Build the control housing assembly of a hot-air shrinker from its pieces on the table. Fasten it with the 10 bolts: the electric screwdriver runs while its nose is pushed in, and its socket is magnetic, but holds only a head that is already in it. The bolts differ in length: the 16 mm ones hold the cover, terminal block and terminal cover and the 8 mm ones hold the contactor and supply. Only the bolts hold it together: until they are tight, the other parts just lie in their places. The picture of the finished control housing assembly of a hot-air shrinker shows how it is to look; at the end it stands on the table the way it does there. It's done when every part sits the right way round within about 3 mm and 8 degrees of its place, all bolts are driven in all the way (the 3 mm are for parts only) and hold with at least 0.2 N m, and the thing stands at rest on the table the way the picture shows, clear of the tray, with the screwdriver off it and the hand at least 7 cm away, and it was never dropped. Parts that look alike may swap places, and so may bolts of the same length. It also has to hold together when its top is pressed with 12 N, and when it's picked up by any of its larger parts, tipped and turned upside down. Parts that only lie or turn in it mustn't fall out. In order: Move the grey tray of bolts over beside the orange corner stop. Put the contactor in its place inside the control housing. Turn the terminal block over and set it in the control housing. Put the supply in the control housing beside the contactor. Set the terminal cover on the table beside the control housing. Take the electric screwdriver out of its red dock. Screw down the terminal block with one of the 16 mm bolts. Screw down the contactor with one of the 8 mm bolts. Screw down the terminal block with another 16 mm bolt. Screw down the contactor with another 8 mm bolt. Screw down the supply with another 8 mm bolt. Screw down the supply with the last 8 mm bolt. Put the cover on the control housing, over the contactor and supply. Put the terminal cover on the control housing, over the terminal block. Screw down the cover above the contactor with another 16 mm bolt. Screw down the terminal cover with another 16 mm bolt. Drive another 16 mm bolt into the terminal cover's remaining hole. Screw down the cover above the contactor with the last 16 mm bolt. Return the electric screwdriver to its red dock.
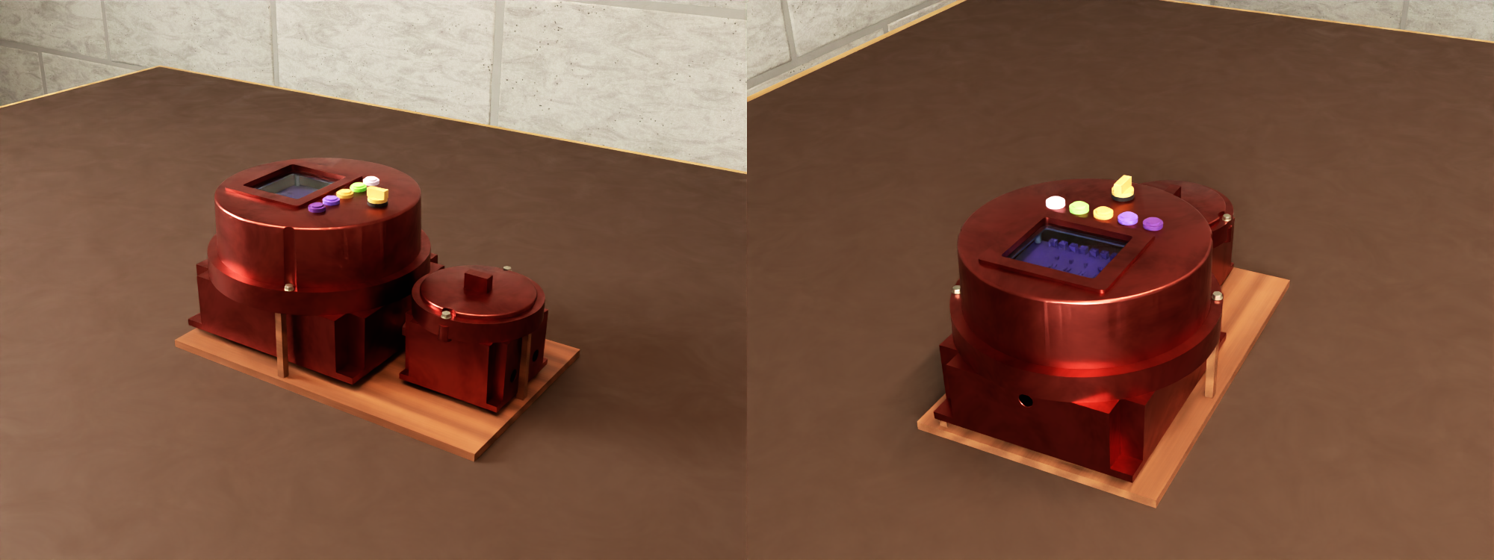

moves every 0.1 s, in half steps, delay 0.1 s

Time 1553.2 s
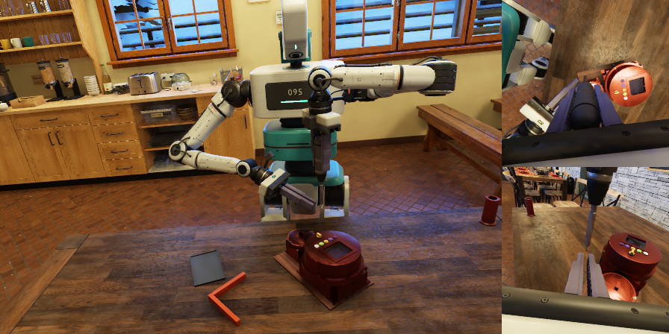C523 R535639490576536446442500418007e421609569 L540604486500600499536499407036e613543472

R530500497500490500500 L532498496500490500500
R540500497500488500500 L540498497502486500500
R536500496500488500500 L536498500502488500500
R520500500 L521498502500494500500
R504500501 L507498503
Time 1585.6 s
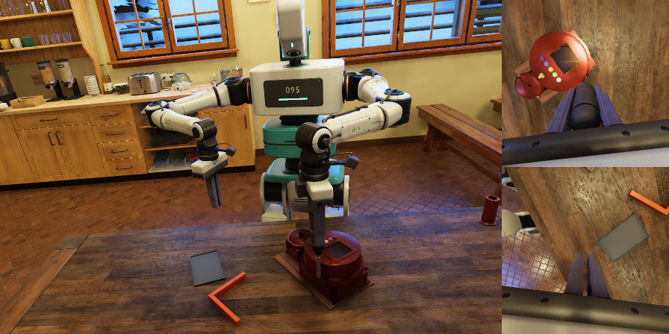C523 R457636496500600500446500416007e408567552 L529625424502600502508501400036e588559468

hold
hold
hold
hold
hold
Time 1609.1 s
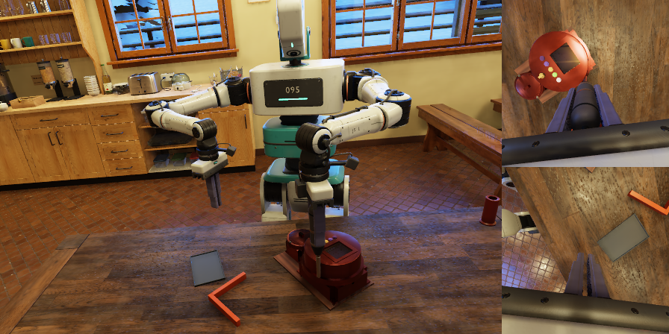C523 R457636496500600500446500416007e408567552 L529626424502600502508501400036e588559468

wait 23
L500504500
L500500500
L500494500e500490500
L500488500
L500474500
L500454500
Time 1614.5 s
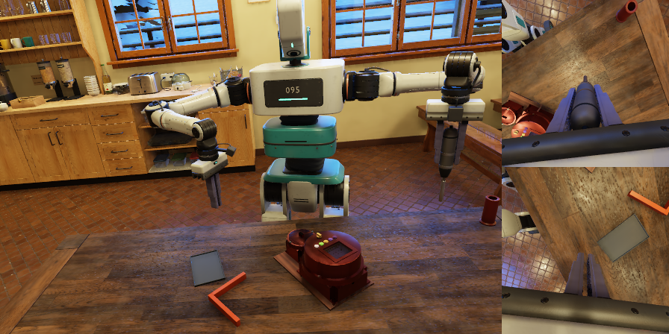C523 R457636495500600500446500416007e408567552 L634602471500600500594500467036e672558532

L593508544500470500500
L591510545500470500500e503492585
L593510542502472500500e499472584
L593510542502472498500e494456578
L592512541500470498500
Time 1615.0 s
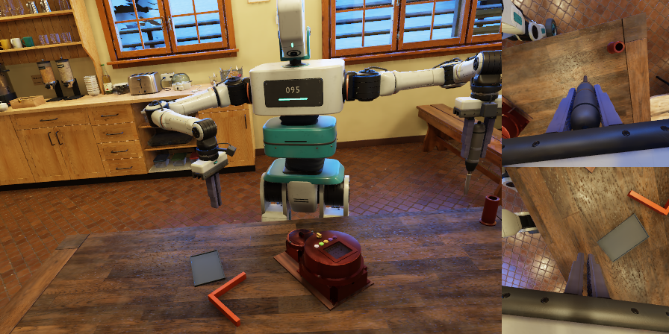C523 R457636495500600500446500416007e408567552 L660606483499600500600501495036e672555556

L590512539498472498500
L586514540500472500500
L584516538500474500500
L575514533500476498500
L553508525500482498500
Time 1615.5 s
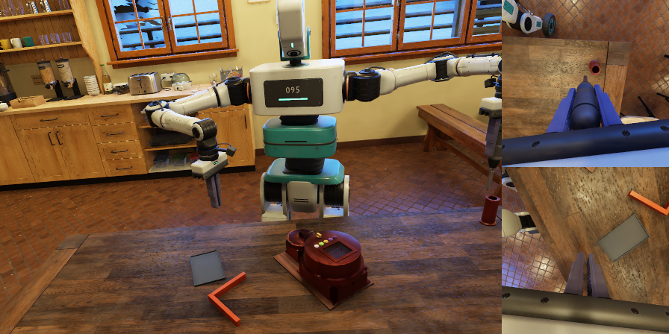C523 R457636495500600500446500416007e408567552 L685611494499600499597501522036e670553567

L531504513500490498500
L513500506
hold
R500500500
hold
hold
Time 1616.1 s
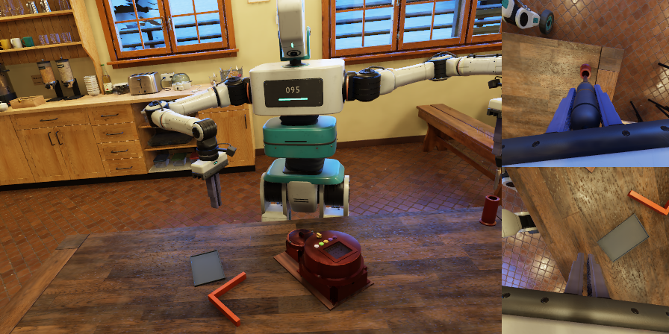C523 R457636495500600500446500416007e408567552 L688611495500600499597500525036e669553568

hold
hold
hold
hold
hold
hold
L500498500
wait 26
L500502500
L500508500
L498518500
L498528502
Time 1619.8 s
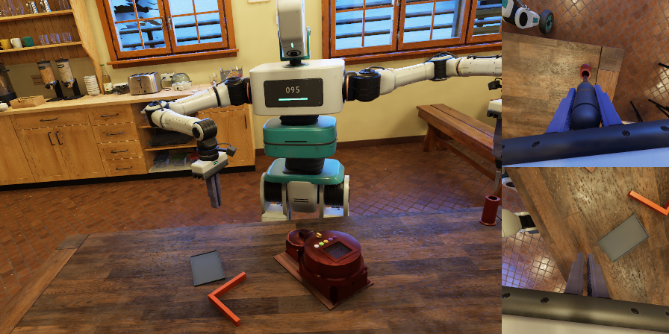C523 R457636495500600500446500416007e408567552 L688615495500600499597500525036e669553568

L500538502
L500544500
L500548500
L500548500
L500548500
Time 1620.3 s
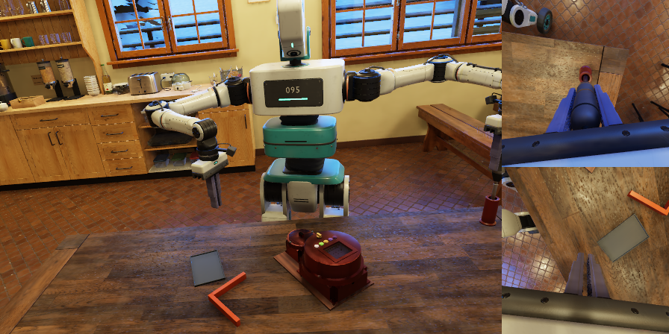C523 R457636495500600500446500416007e408567552 L688629496500600499597500525036e669554569

L500546500
L500544500
L498542502e501514496
L498532502
L498520500
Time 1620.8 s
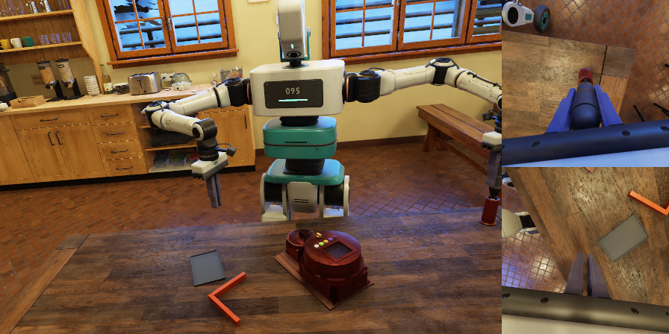C523 R457636495500600500446500416007e408568552 L688640496500600499597500525036e669557568

L500514500
L500512500
L500508500
L500504500
hold
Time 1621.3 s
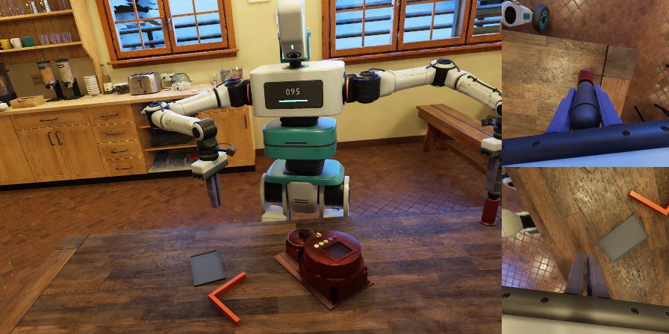C523 R457636495500600500446500416007e408567552 L688643496500600499597500525036e670557567

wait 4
R500504500 L500504500500500500526
L500506500
hold
hold
hold
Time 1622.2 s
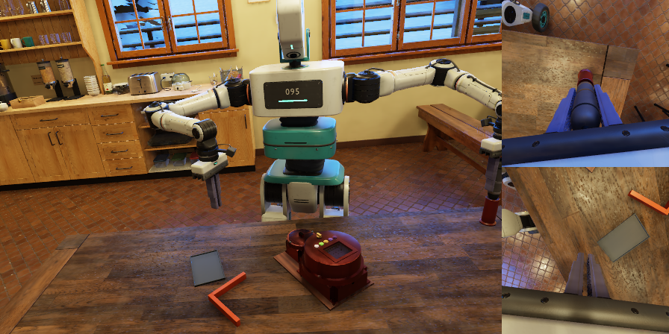C523 R457637495500600500446500416007e408568552 L688643496500600499597500525046e670557567

hold
hold
L500494500
L500486500
L500468500
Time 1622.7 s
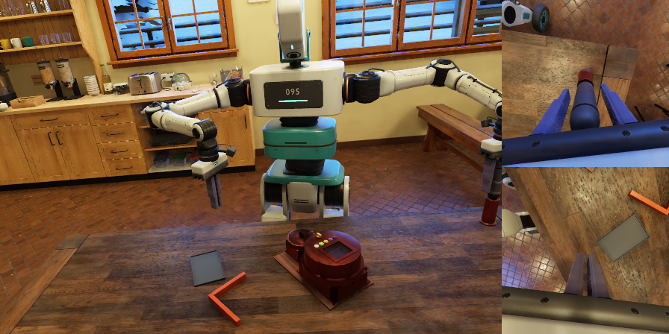C523 R457637495500600500446500416007e408568552 L688643496500600499597500525062e670557567

L500448500
L500436500
L500432500
L498430500e499494504
L500426500
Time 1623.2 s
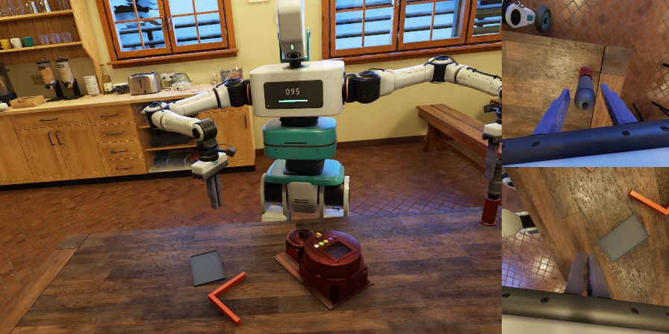C523 R457637495500600500446500416007e408567552 L688625496500600499597500525062e669554569

L502428500
L500434502
L498448500
L500466500
L500482500
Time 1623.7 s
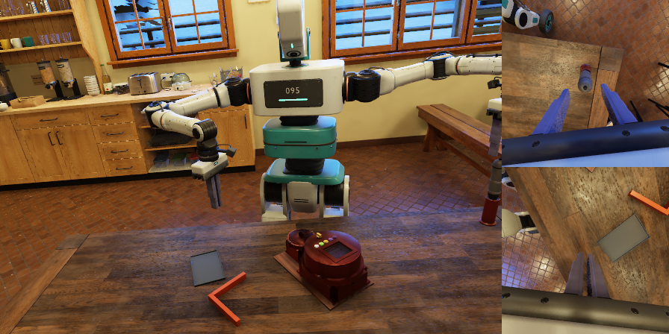C523 R457637495500600500446500416007e408567552 L688610496500600499597500525062e669551569

hold
hold
hold
hold
hold
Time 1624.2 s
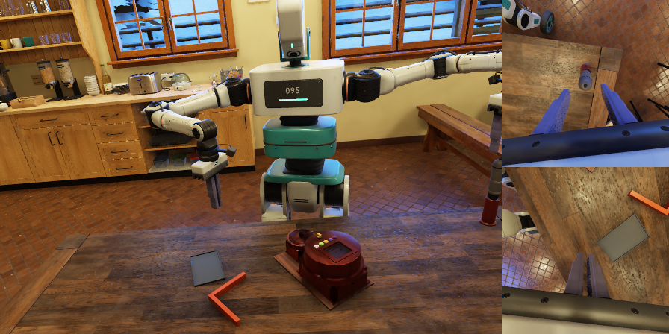C523 R457637495500600500446500416007e408567552 L688608496500600499597500525062e669551568

hold
hold
hold
hold
hold
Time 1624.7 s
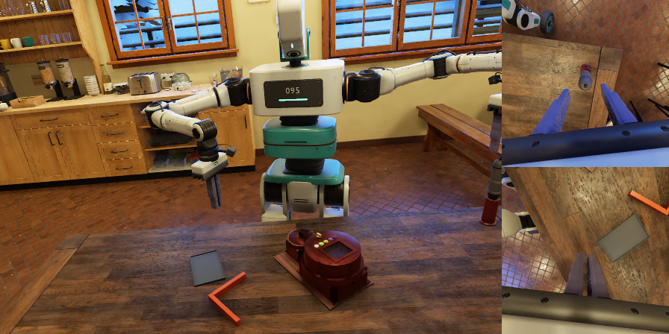C523 R457637495500600500446500416007e408567552 L688608496500600499597500525062e669551568

done
